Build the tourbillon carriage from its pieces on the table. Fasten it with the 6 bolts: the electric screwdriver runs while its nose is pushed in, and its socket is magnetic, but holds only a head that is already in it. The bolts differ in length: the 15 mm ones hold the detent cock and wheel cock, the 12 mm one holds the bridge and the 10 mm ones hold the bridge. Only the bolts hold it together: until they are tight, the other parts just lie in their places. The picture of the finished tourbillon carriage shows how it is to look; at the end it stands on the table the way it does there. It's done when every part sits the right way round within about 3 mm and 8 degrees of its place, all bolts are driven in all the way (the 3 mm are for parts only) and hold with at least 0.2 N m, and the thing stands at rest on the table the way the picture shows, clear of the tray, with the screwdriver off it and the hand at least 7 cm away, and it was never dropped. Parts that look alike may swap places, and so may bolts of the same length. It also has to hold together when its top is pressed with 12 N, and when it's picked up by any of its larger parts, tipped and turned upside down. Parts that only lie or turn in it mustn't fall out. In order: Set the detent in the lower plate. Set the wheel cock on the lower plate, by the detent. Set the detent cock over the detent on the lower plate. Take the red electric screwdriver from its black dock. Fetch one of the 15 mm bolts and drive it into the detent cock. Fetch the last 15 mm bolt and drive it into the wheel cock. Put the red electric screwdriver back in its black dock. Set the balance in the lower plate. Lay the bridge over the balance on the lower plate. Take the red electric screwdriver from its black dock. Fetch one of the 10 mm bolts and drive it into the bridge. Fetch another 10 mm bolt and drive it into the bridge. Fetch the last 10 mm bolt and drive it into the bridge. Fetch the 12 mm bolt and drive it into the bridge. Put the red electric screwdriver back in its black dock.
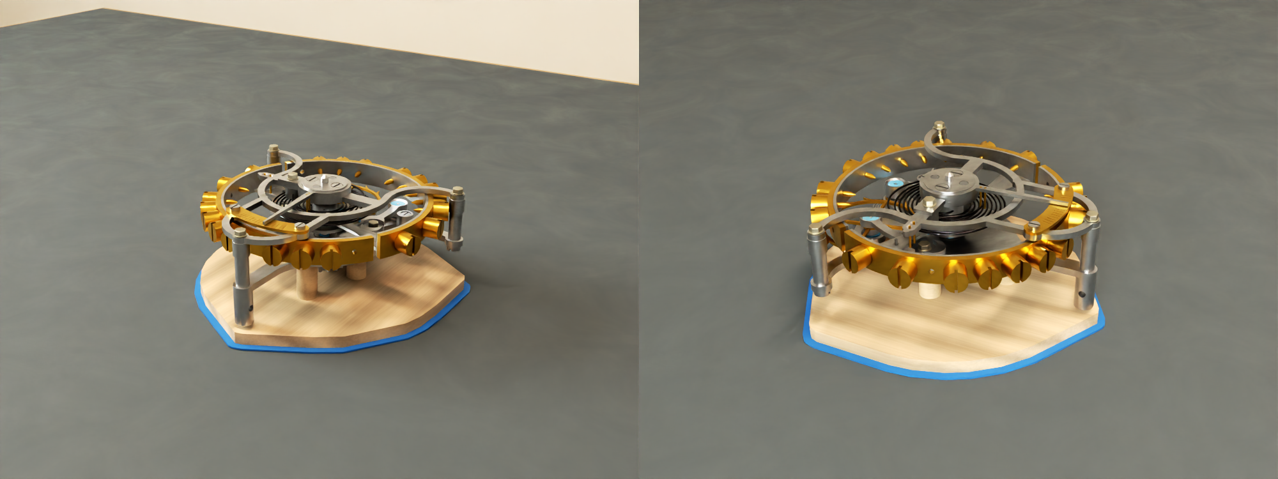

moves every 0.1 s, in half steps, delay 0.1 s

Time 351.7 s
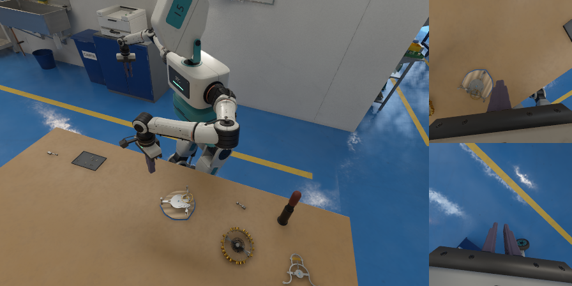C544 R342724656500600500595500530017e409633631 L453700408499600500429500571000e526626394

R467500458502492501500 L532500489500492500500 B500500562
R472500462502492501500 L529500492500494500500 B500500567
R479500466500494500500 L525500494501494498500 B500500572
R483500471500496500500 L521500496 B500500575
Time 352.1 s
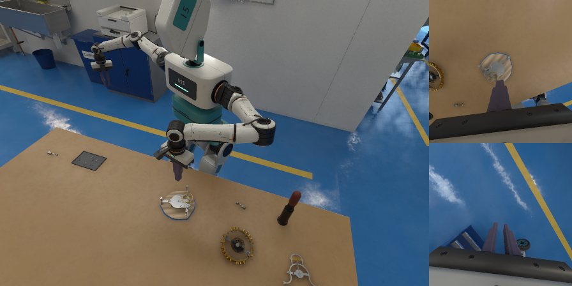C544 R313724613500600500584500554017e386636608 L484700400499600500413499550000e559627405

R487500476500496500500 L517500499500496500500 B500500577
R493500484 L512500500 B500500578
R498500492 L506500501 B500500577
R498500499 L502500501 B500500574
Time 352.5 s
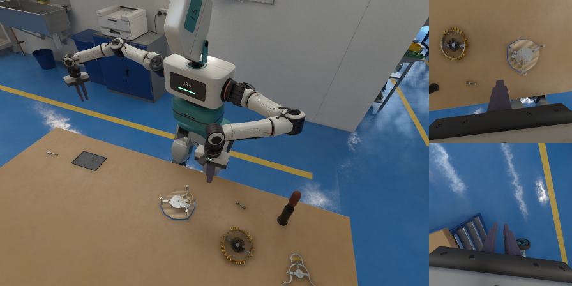C544 R297724562500600500568500574017e368637578 L517700402499600500403499526000e589628425

R500500507 L496500500 B500500570
R501500517499502502500 L489500498501502498500e486488492 B500500566
R502500527499504502500 L484500495501504498500 B500500560
R502500534500504500500e507496519 L479500492500506500500 B500500552
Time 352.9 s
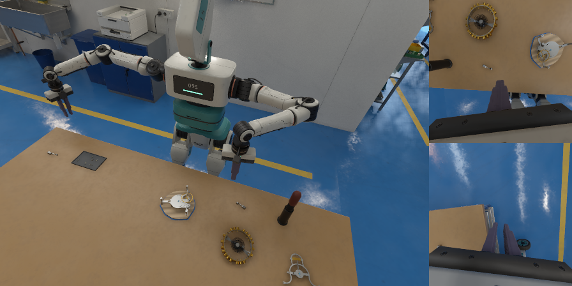C544 R293724524500600500552500585017e361636552 L540700408500600500400500507000e605626444

R500500542500506500500 L475500491500506500500 B500500543
R498500548500508500500 L471498489498506499500 B500500534
R497500555500508500500 L468498487498508499500 B500500525
R498500557500508500500 L466500486500508500500 B500500515
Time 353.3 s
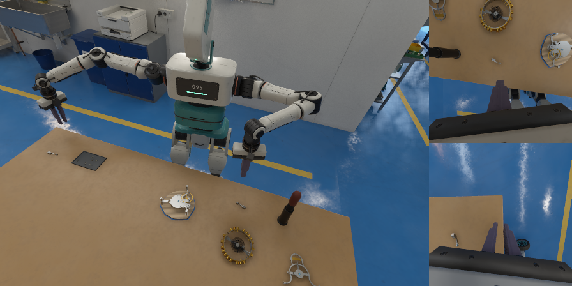C544 R294724512500600500547500588017e360634542 L547699411500600500400500501000e609625452

R496500561500508500500 L466500486500508500500
R498500557500508500500 L468500487500508500500
R499500544498506499500 L473500490500506500500
R500500523 L485500493
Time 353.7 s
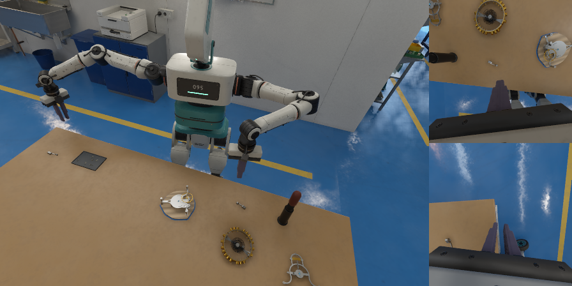C544 R293724523500600500552500586017e361631545 L541700408500600500400500506000e604624448

R501500510500502500500 L495500497499502502500
R501500503
hold
hold
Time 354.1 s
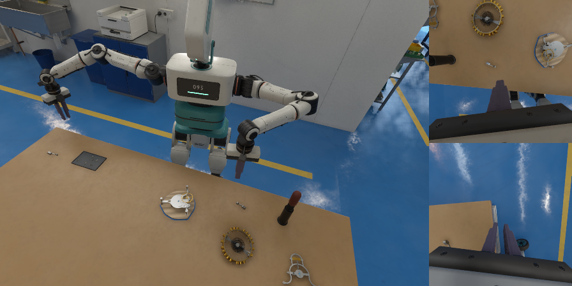C544 R293724524500600500552500585017e361631545 L540700408499600500400499507000e604625448

hold
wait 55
R500500496
R504500479500498500500
R507502458500496500500
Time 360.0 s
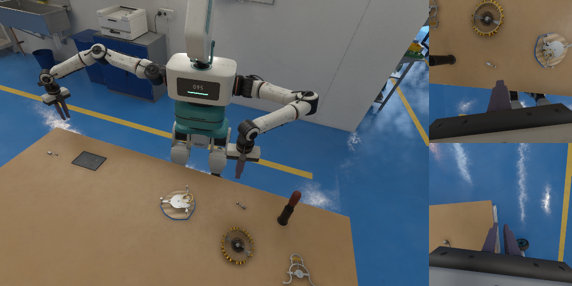C544 R294724522500600500552500586017e361631545 L540699408499600500400499507000e604625448

R510502434500492500500
R514500417500488500500
R516500409500486500500
R516502404500486500500
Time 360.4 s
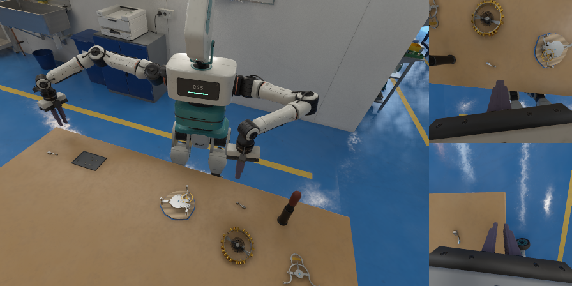C544 R296724507500600500546500589017e360632541 L540700408500600500400500507000e604625448

R518502403500486500500
R518502403500486500500
R518502403498484499500
R516504404498484499500
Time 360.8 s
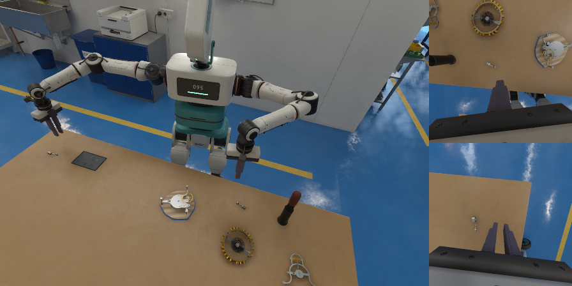C544 R300724486500600500536500593017e358638533 L540700408500600500400500507000e604625448

R513512410500486500500
R513522419500488500500
R512534439499490502500
R507542462499494502500
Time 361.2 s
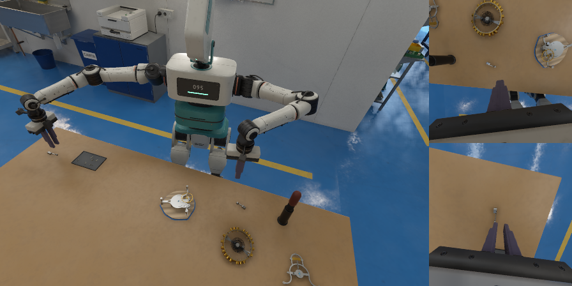C544 R303728467501600500526500597017e357647519 L540700408500600500400500507000e604624448

R501538484
R499528494
R500518500
R500512500
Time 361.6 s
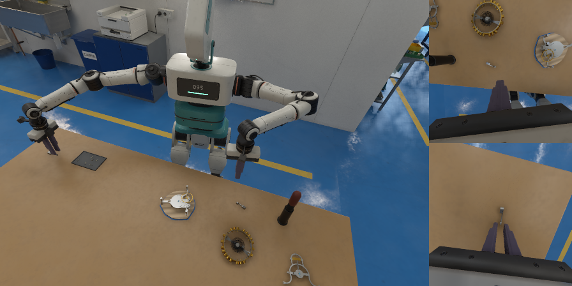C544 R304735463500600500524500597017e358652513 L540700408499600500400499507000e604625448

hold
hold
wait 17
R500502500
R499506502
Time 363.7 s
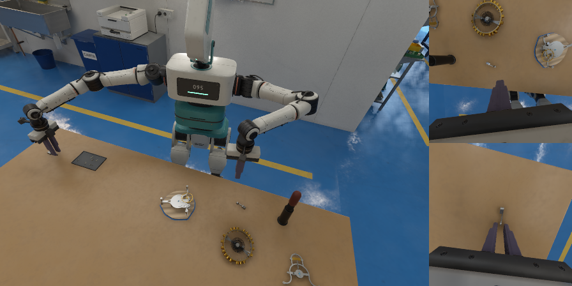C544 R304736463500600500524500597017e358652513 L540700408499600500400499507000e604625448

R497512501
R498514499
R501512498
R500508500
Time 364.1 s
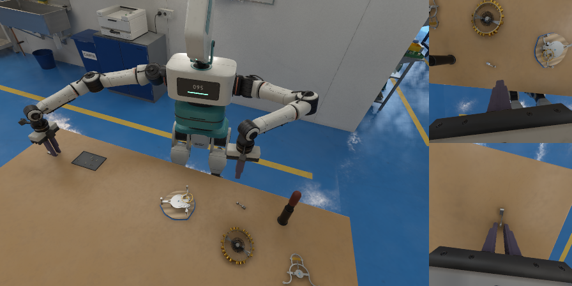C544 R304739463500600500524500597017e358654512 L540700408499600500400499507000e604625448

R500508500
R500508500
R500506500
hold
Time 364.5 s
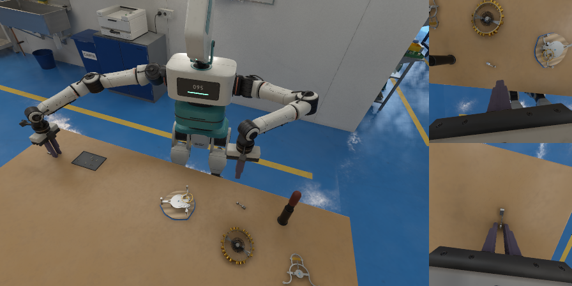C544 R304740463500600500524500597017e358654512 L540700408499600500400499507000e604625448

hold
R500500500500500500493
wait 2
R500500500500500500504
hold
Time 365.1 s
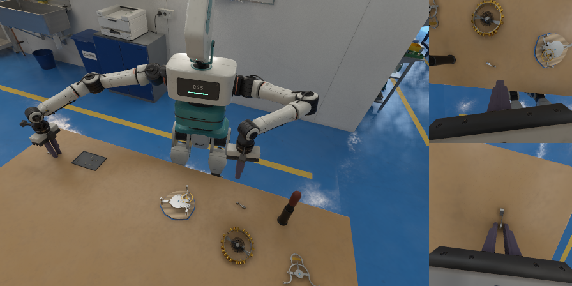C544 R303740463500600500524500597010e358654512 L540700408499600500400499507000e604625448

R500500500500500500496
hold
hold
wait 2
R500500500500500500497
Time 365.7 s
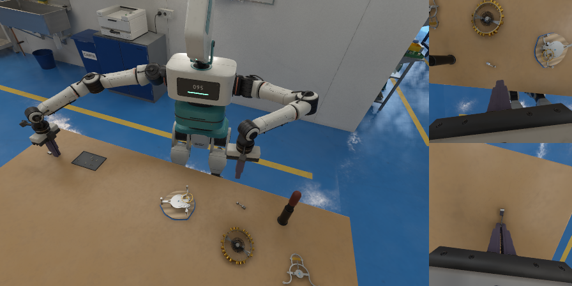C544 R304740463500600500524500597004e358654512 L540700408499600500400499507000e604625448

hold
hold
R500500500500500500504
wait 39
R500488500 L497496501501506503500
R500464500 L494490501504518505500
